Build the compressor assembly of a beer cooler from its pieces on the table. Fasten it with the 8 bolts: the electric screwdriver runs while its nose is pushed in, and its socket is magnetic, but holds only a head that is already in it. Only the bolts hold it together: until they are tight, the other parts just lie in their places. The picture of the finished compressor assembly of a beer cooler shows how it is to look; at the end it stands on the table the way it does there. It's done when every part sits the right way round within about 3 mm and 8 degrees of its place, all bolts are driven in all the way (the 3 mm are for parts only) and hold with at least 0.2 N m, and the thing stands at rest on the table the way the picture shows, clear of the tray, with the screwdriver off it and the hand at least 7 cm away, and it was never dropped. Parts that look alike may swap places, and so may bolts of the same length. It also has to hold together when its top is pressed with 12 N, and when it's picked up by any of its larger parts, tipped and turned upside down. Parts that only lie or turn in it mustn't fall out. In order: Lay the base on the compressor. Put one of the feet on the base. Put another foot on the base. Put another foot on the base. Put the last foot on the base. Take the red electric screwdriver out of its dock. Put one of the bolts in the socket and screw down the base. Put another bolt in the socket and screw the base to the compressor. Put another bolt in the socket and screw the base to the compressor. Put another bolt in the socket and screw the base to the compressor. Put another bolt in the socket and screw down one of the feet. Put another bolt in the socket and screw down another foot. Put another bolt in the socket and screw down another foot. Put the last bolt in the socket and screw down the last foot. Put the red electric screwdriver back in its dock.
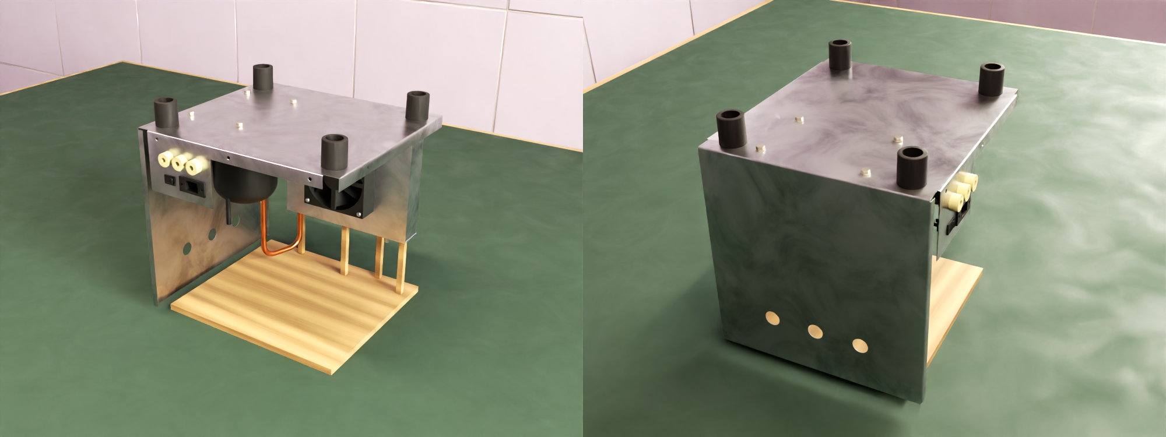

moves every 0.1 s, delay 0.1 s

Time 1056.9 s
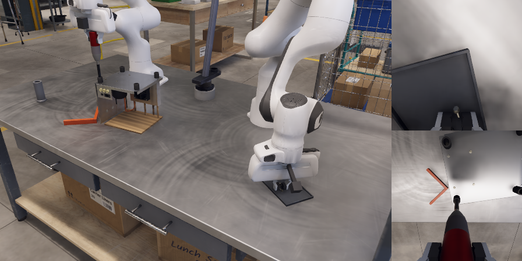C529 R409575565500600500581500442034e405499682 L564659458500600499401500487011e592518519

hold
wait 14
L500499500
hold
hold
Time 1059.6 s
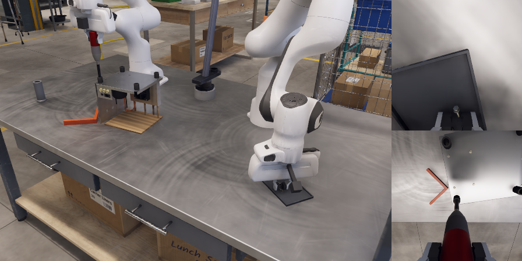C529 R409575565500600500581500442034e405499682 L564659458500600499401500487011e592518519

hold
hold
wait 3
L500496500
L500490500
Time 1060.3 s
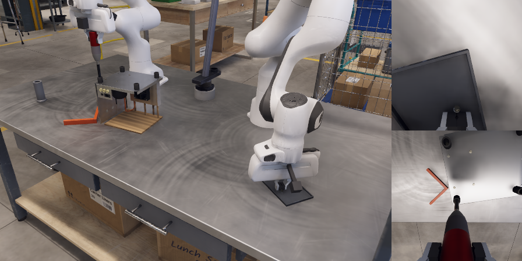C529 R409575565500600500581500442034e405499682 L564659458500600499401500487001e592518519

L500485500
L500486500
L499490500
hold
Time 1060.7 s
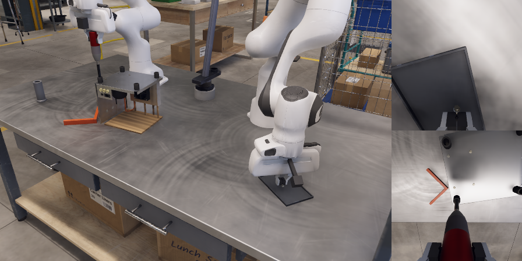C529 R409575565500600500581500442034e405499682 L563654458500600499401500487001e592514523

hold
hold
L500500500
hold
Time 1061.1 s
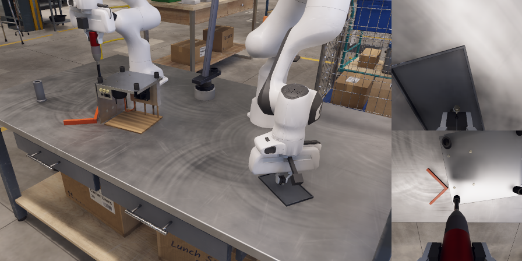C529 R409575565500600500581500442034e405499682 L563653458500600499401500487001e592514524

hold
hold
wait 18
L500496500
L499489501500499501500
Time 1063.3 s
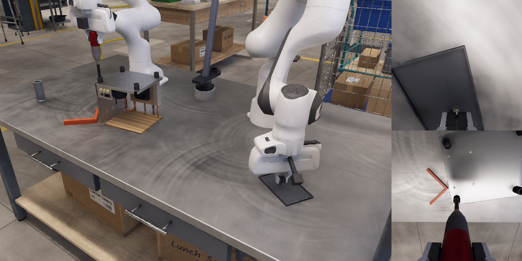C529 R409575565500600500581500442034e405499682 L563653458500600499401500487002e592514524

L496486503501494502500
L492489506503488503500
L489493508504484504500
L488494508505483504500
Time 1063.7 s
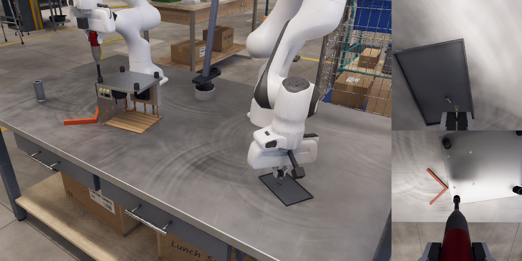C529 R409575565500600500581500442034e405499682 L561648460497600501403497475002e591511527

L487494508505483504500
L487494509505483504500
L487494510506483504500
L488494509506483504500
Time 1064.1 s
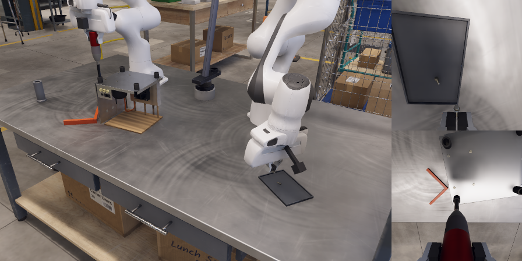C529 R409575565500600500581500442034e405499682 L556646464490599507414494450002e590509530

L487494508506483504500e502498505
L487494509507484503500
L487494509507484503500
L487495509507483503500
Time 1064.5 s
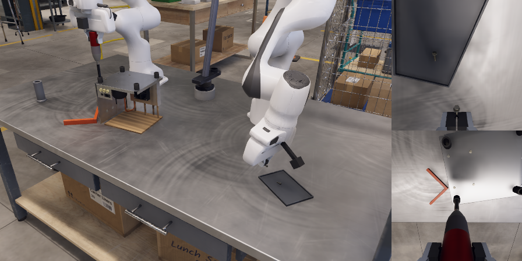C529 R409575565500600500581500442034e405499682 L550643468482598513429496429002e590507532

L488495509508483503500
L488495509508484503500
L487494509508484502500
L486494509508484502500
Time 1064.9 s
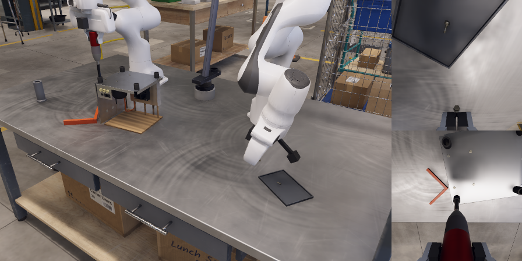C529 R409575565500600500581500442034e405499682 L545641472474595518450503413002e589506534

L486493509509485502500
L487493509509485502500
L488493509510484501500
L488494509510484501500
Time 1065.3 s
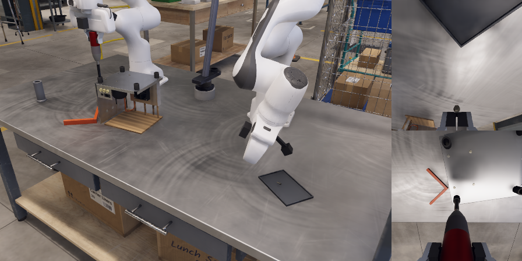C529 R409575565500600500581500442034e405499682 L539638476467592523472514405002e587505536

L487494509510485501500
L487494508510486501500
L487495509510486500500
L487495509511485500500
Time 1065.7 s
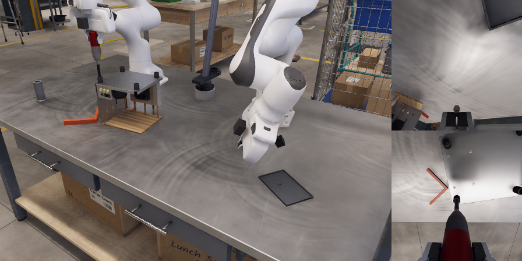C529 R409575565500600500581500442034e405499682 L534635480461587528495529404002e585504538

L486494510511486500500
L487494509511486500500
L487494509512486500500
L488494508512486500500
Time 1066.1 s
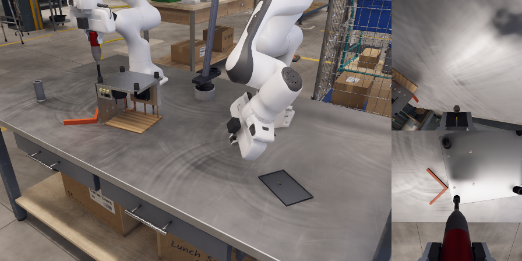C529 R409575565500600500581500442034e405499682 L528633484454583533516544412002e583503539

L488493508512487499500
L488493509513487499500
L487494509513487499500
L487494509513487499500
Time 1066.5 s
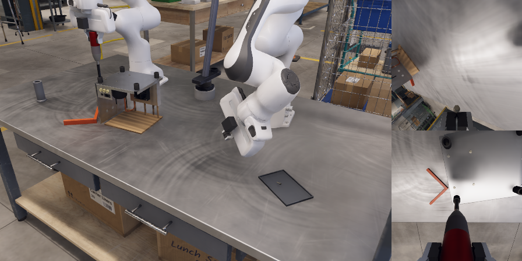C529 R409575565500600500581500442034e405499682 L523630488448577538534559427002e581502540

L486494509513488499500e500500501
L487494509513488499500
L487494509513488498500
L487494509514488498500
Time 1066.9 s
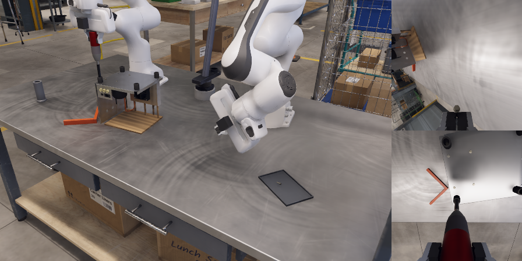C529 R409575565500600500581500442034e405499682 L517628492442570542548571448002e580502541

L487494509514489498500
L488494509514489498500
L488493508515489498500
L487494509515490498500
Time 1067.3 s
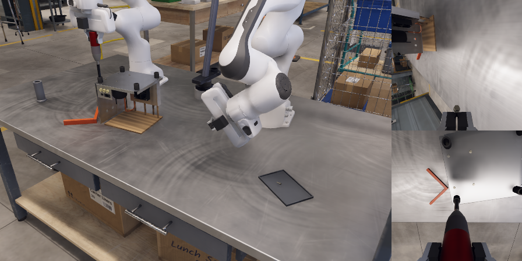C529 R409575565500600500581500442034e405499682 L511625496437563546558577473002e579502541

L487494509515490497500
L487493509515490497500
L488493508515490497500e503501498
L488494509516491498500
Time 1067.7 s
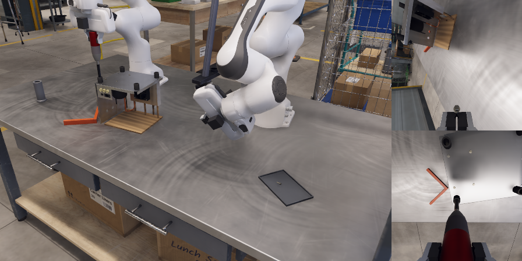C529 R409575565500600500581500442034e405499682 L506622500433555549564577501002e578502541

L488495509516492497500
L487495508516492497500
L487494508516492497500
L488493509516492497500
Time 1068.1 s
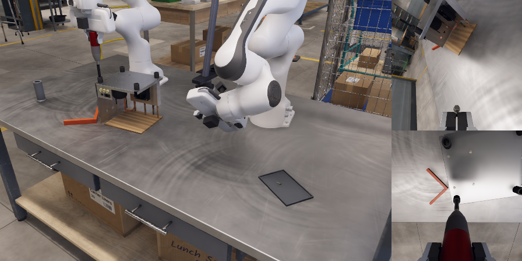C529 R409575565500600500581500442034e405499682 L500620504429546552566570528002e579503539

L488493509516493496500
L487494509516493496500
L487494509516493496500
L488493509516494497500
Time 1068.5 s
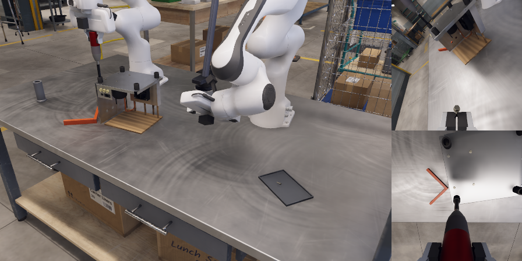C529 R409575565500600500581500442034e405499682 L495617508425538554566556551002e579503538

L488493509517495497500
L488494509517495496500
L487495509517495496500
L487494509517495496500
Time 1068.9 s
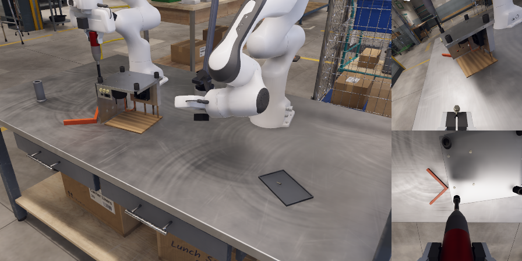C529 R409575565500600500581500442034e405499682 L490614512423529556564536568002e579504536

L488493509517495496500
L488493509517496495500
L487494510516497496500e503505492
L484495511515497497500
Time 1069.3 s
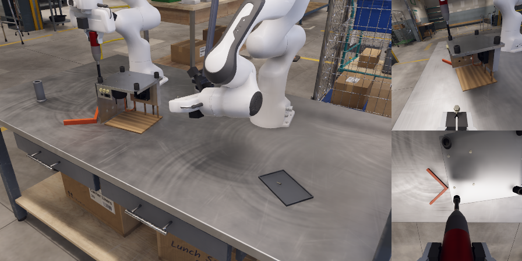C529 R409575565500600500581500442034e405499682 L484611516421520558560512579002e579505534

L484498511511498498500
L484501511
L488502508
L494501505
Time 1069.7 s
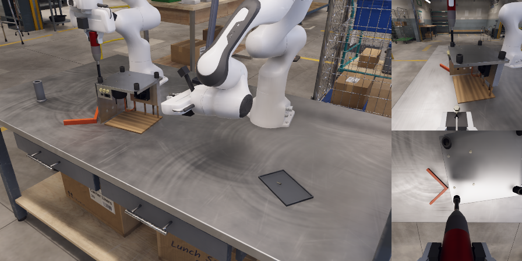C529 R409575565500600500581500442034e405499682 L477611521420515558559500581002e579507530

hold
hold
L500500499500500499500
hold
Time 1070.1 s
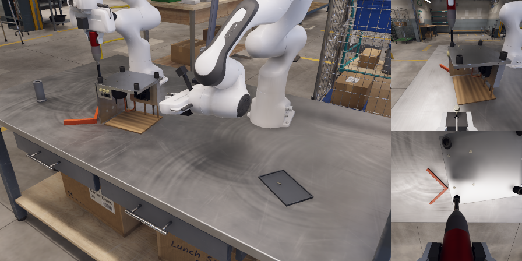C529 R409575565500600500581500442034e405499682 L477611521420515558559500581002e578508530

hold
hold
hold
hold
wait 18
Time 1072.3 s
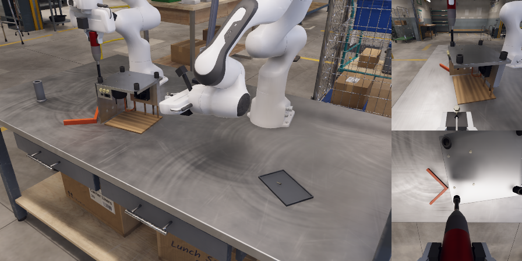C529 R409575565500600500581500442034e405499682 L477611521420516558559500581002e578507530

hold
hold
hold
hold
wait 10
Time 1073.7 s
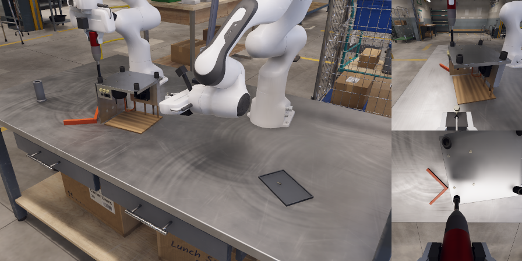C529 R409575565500600500581500442034e405499682 L477611521420516558559500581002e578507530

hold
hold
hold
hold
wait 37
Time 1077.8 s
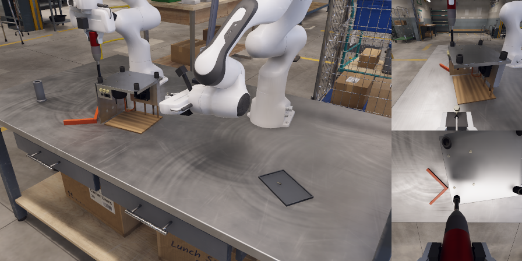C529 R409575565500600500581500442034e405499682 L477611521420516558559500581002e578507530

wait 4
R500496501
R501490501
R500481500
R500476499
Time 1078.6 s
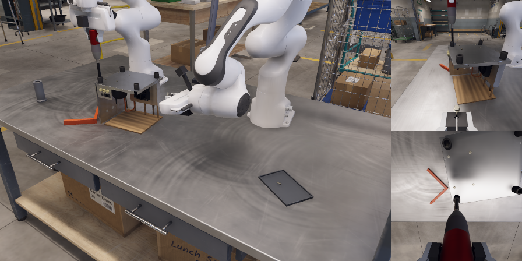C529 R409573565500600500581500442034e405499683 L477611521420516558559500581002e578507530

R500476500e496501502
R501478500
R509485494
R519494488
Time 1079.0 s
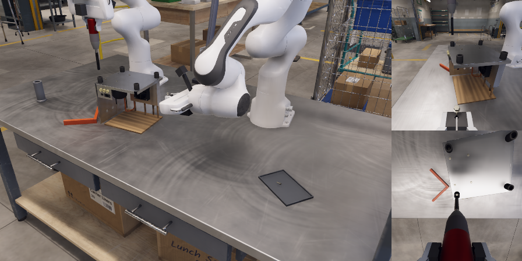C529 R409563565500600500581500442034e404499684 L477611521420516558559500581002e578507530

R531498481
R539497476
R544497474e524495471
R543498473
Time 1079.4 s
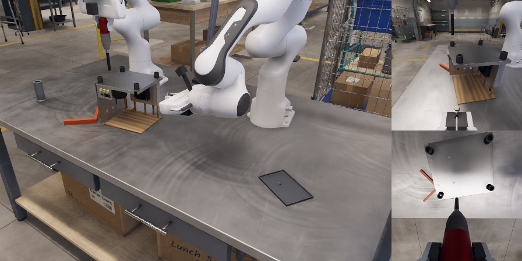C529 R423562556500600501581501442034e411497676 L476611521420516558559500581002e578507530

R543497472
R544497472
R543497472
R543498472
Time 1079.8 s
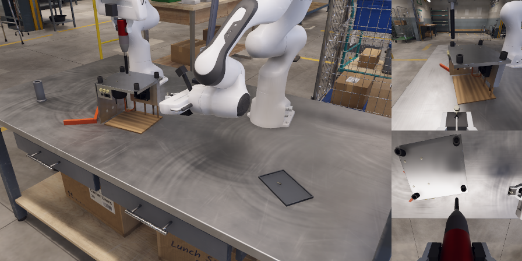C529 R442561544500600501581501442034e425497664 L477611521420516558559500581002e578507530

R543498473
R543497473
R544497472
R543498472e538520471
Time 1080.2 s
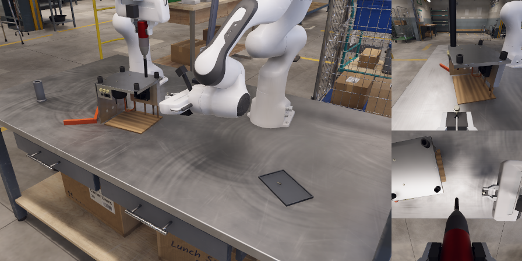C529 R460560532500600501581501442034e440500651 L477611521420516558559500581002e578507530

R539501476
R533504481
R519511489
R508516496
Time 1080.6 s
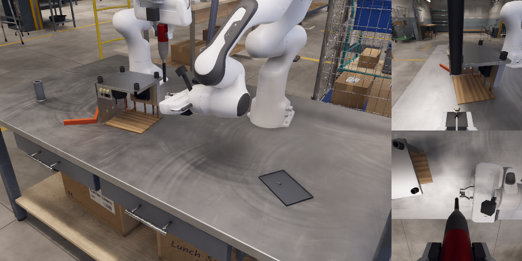C529 R476562522499600501581501442034e453508640 L476611521420516558559500581002e578507530

R500511499
R500504501
hold
hold
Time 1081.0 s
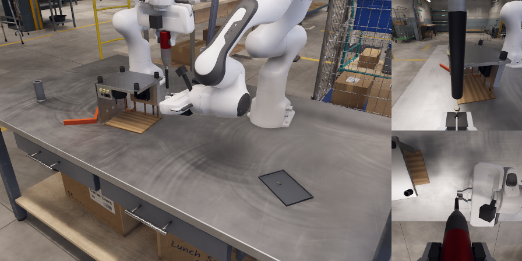C529 R477566522500600500581500442034e455509639 L477611521420516558559500581002e578507530

hold
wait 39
R500500500500503500500
R500501499500507500500
R500503499500511500500
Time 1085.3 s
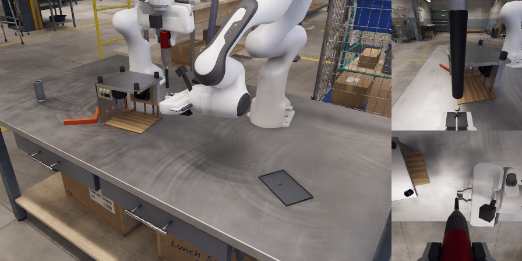C529 R477566522500600500580500440034e455509640 L477611521420516558559500581002e578507530

R500504500500514500500
R500504500500515500500
R500504499500515500500
R500504499500516500500 L500499500
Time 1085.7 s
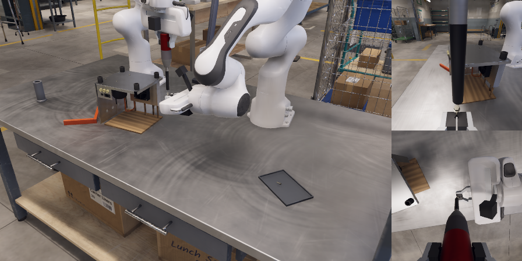C529 R477568522500600500567500426034e455510639 L477611521420516558559500581002e578507530

R500504500500516500500
R501503500500515500500
R501502499500514500500
R501501500500511500500
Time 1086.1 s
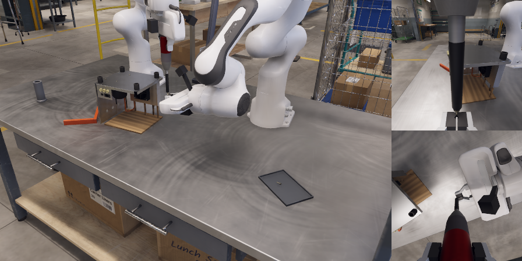C529 R477570521500600500547500412034e456510639 L477611521420516558559500581002e578507530

R500501500
R500501500500484499500
R499501500501461499500e498500499
R499501501500449500500
